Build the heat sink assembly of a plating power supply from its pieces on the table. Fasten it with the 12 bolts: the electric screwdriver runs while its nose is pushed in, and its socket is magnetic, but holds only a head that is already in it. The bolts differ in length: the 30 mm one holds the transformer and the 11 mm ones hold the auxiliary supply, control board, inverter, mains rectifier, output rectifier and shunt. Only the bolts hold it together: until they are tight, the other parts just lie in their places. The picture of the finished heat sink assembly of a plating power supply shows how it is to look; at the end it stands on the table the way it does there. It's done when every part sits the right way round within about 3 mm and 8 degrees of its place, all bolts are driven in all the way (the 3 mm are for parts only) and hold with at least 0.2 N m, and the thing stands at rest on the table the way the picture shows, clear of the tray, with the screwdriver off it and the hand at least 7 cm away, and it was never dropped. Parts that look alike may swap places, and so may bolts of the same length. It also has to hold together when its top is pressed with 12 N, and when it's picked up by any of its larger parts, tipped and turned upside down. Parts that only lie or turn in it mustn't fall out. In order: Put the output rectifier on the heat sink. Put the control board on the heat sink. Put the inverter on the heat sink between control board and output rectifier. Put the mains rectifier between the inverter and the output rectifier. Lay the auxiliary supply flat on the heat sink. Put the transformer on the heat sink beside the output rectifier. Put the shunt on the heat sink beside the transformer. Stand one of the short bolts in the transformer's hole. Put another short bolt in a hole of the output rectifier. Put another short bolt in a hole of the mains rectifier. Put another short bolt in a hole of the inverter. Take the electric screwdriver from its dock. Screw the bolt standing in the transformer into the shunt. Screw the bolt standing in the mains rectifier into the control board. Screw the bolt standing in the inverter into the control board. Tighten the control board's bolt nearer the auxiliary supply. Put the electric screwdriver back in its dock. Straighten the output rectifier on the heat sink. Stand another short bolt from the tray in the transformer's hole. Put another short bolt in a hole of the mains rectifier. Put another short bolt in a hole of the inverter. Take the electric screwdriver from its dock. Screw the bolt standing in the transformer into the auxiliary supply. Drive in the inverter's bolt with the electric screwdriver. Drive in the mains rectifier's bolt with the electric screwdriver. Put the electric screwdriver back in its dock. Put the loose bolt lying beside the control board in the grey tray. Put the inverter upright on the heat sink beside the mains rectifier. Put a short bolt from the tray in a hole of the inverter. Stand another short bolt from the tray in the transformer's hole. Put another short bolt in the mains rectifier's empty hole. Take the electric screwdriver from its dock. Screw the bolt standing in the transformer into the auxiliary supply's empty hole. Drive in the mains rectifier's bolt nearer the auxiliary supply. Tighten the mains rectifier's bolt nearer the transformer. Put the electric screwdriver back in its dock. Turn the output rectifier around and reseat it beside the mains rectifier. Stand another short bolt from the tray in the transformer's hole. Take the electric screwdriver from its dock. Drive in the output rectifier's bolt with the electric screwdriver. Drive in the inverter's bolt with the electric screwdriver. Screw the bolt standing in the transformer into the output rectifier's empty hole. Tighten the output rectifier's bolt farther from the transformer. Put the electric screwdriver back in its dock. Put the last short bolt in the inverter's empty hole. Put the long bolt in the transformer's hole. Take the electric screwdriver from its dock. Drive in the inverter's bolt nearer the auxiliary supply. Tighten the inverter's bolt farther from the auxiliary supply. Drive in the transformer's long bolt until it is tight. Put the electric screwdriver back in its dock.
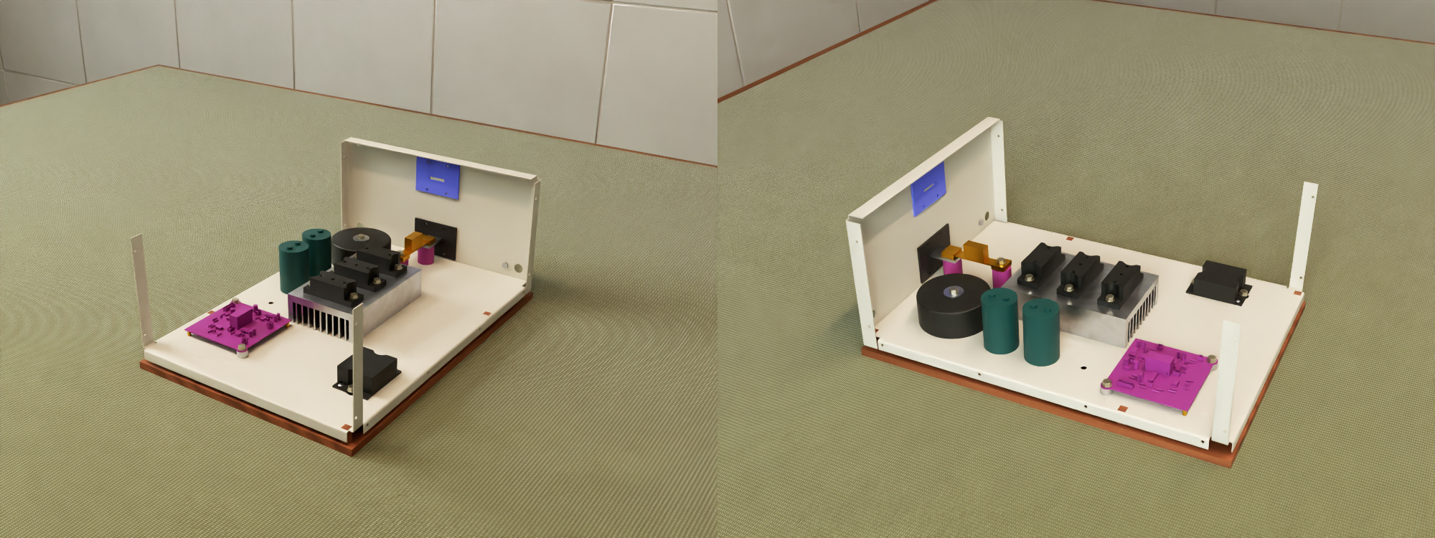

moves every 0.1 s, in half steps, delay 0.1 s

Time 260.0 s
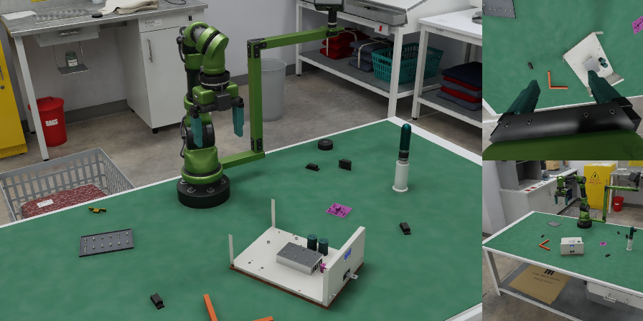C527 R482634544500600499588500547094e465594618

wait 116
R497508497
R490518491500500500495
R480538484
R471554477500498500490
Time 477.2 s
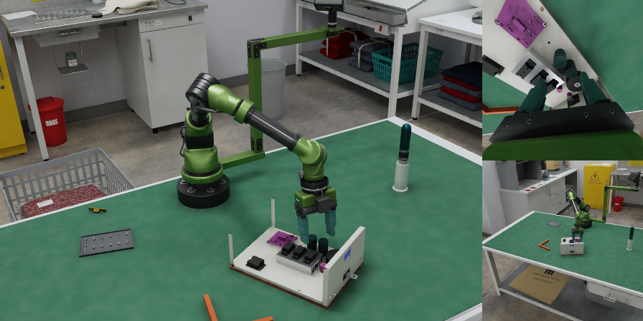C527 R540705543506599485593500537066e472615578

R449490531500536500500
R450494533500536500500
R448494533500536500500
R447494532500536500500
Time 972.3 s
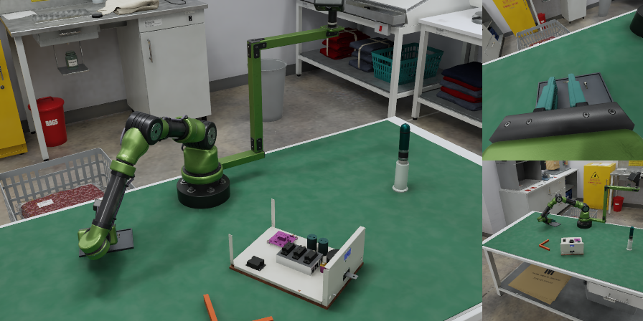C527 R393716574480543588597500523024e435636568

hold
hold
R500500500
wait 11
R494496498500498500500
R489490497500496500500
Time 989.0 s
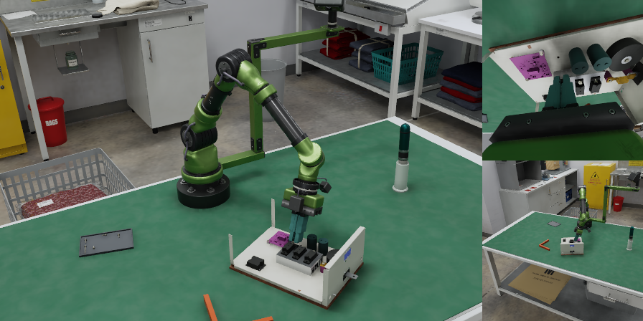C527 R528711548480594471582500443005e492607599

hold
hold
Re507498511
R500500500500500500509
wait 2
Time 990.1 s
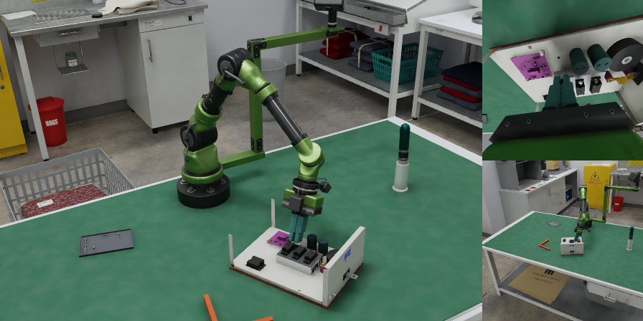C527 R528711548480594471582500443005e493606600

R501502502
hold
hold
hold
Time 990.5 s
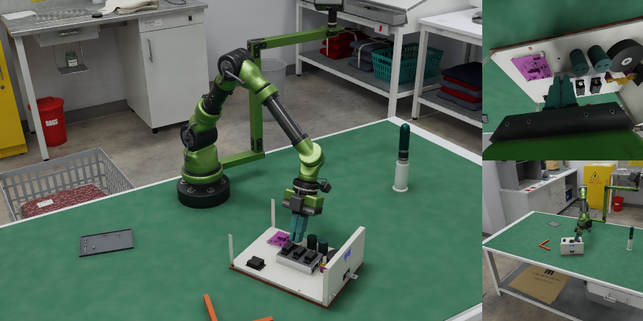C527 R528712549480594471582500443005e493607600

hold
hold
hold
hold
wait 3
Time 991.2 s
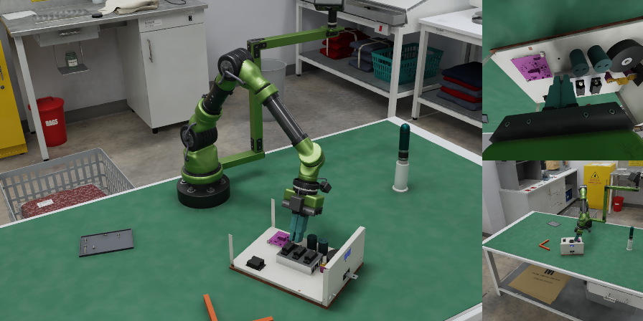C527 R528712549480594471582500443005e493607600

hold
hold
hold
hold
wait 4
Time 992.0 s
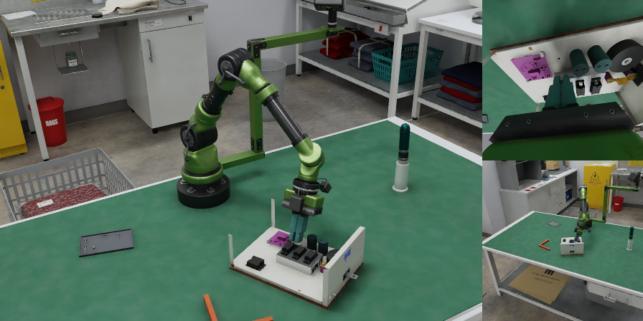C527 R528712549480594471582500443005e493607600

hold
R502500501500500500515
R502500501500500500510
hold
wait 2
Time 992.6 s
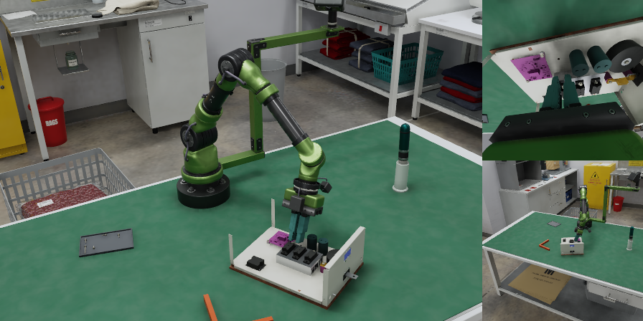C527 R529712549480594471582500443015e494607600

hold
R498498499
R498492501
R499486502
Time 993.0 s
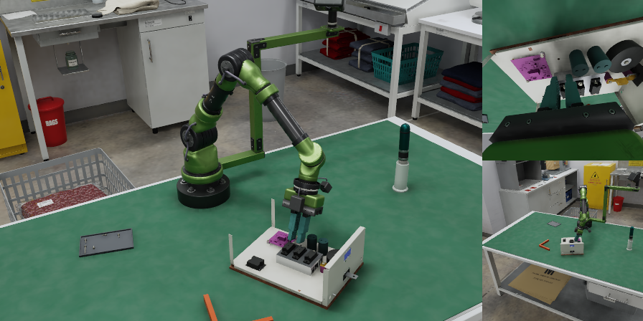C527 R529712549480594471582500443015e493607600

R501480502
R503476503501500498500
R513474512501504496500
R524476526504508495505
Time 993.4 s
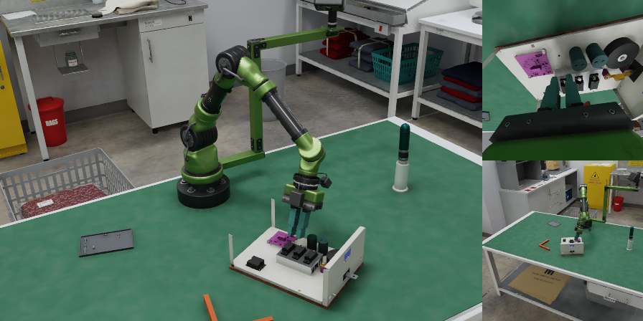C527 R529708549480594471582500443015e492605602

R542474542507512492500
R557470553508514488512
R565466561508518486500
R567464568509520484518
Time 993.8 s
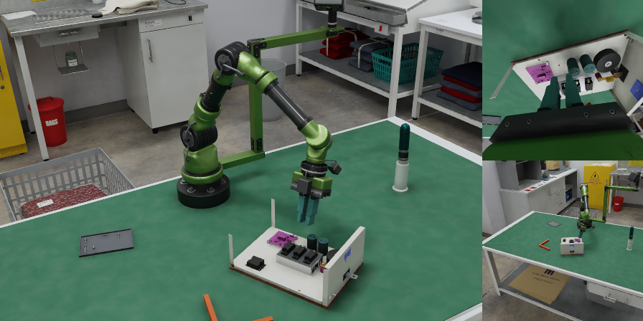C527 R537702557484596476577497436015e491603605

R569466569509520484500
R570468567509518484506
R570466567509518484500
R567464568509518484506
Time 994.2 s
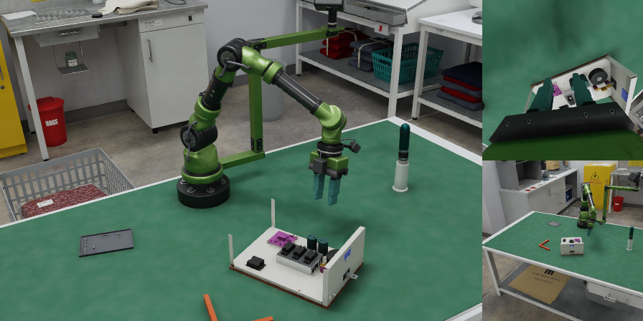C527 R552694572493598484567493426039e493602609

R567464568511518484500
R567464568511520484506
R568464566509520484500
R568462566509518484509
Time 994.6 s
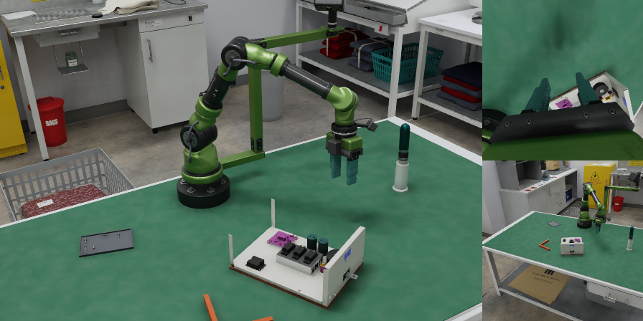C527 R566686586502600492554492416051e495602612

R570464567509518484500
R570464567509518484500
R568464566509518484500e519508508
R566462566509520484500
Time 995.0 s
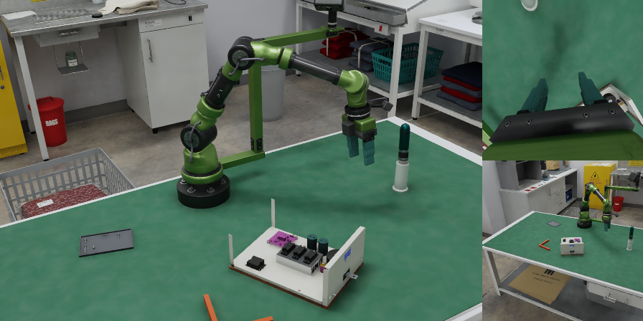C527 R581678601513599497541492409060e499604616

R566460566509520484500
R566460566510518482500
R568460564510518482500
R568462564509518484500
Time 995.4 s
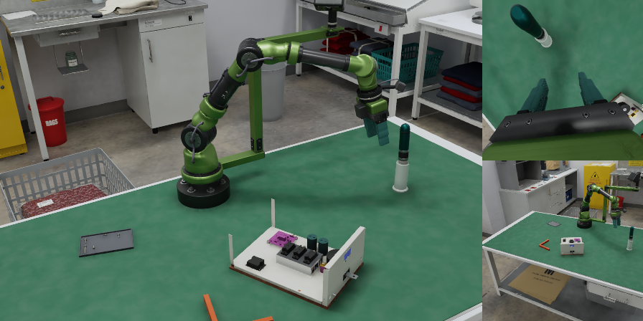C527 R596670615525597501527494404060e504606619

R563464561508518486500
R555468552508516486500
R539478537505510489500
R525486522504506493500
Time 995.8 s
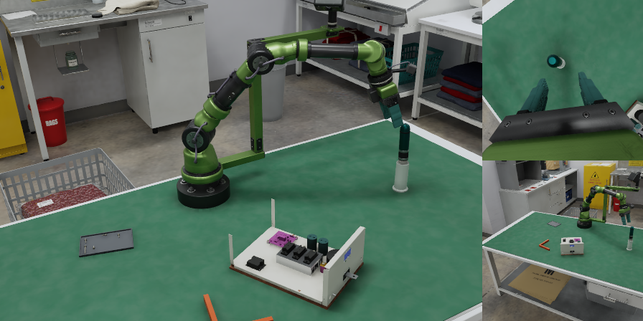C527 R609662628535594504514499401060e511610624

R512494510
hold
hold
R500498500
hold
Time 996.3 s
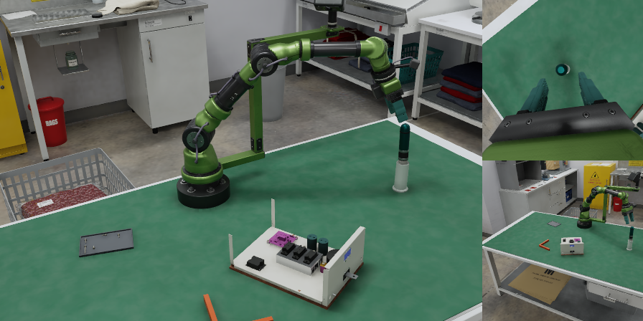C527 R612660631538592504511500401060e512611625

hold
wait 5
R502504501
R506512502499500502500
R511524503498500506500
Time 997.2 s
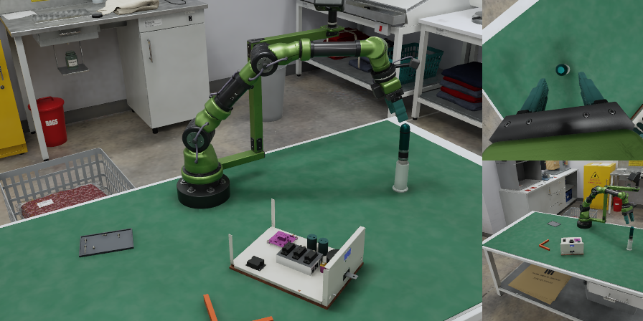C527 R612660631538592504511500401060e512611625

R522540504499500510500
R528554504498500514491
R528562504497500516500
R524564505498500514484
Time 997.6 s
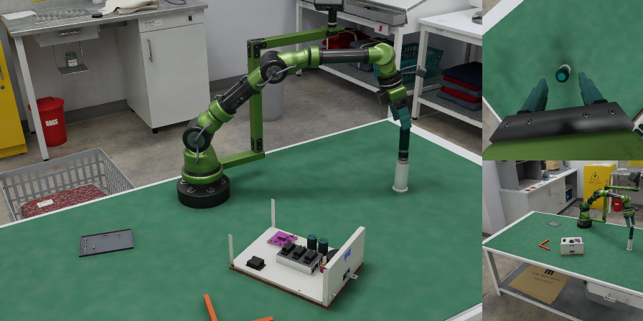C527 R617668631531595503511500401060e520619626

R520560504498500514500
R515554500498500512500
R510544501500500508500
R506534500500500506500
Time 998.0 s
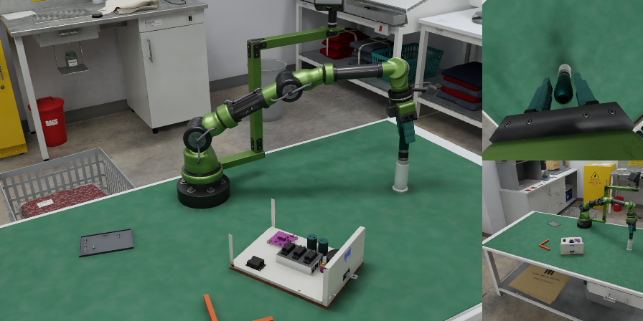C527 R621681632521598502511500401044e531634629

R504522501
R502514501499500502500
hold
hold
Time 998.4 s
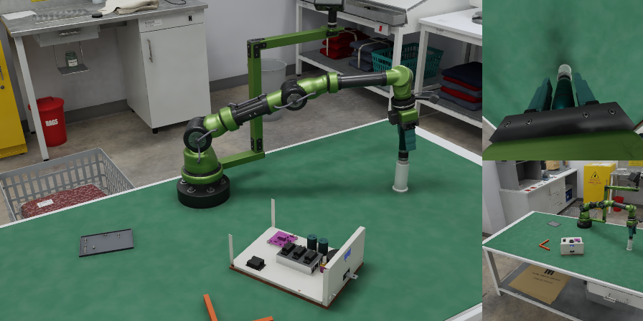C527 R622686632518598502511500401044e534640630

hold
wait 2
R498500499
R494498498
R494498498
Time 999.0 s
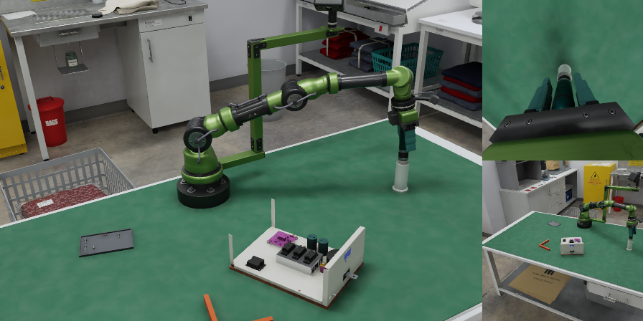C527 R622687632518598502511500401044e534640630

R496500499
hold
hold
hold
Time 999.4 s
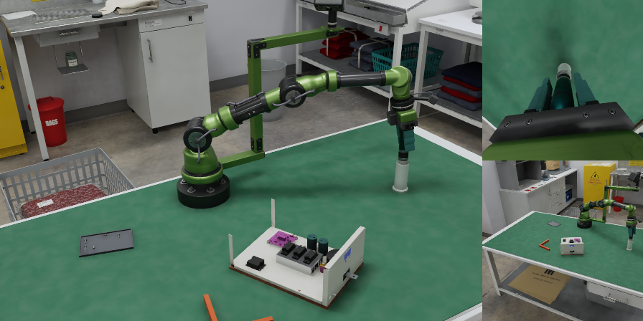C527 R621686632518598502511500401044e532638629

R500500500500500500460
R500500500500500500460
R500500500500500500460
R500500500500500500466
hold
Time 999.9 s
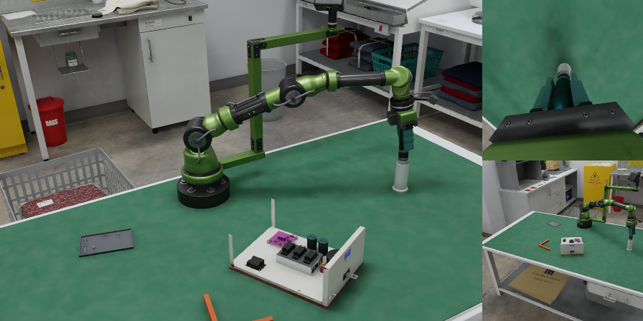C527 R621686632518598502511500401032e532638629

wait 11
R500498500
R498494499
R498488499501500498500
R496478499501500496500
R494466500500500494500
R492454500500500492500
